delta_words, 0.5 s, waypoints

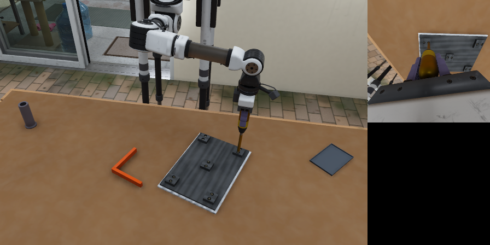R 214 721 877, 0 100 0, -26 0 -97, 35. Base. Camera 1671, 1 64 77, 100 -1 0

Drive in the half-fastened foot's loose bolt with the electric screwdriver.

R down 5 tipaway 0 close 34 B500500500
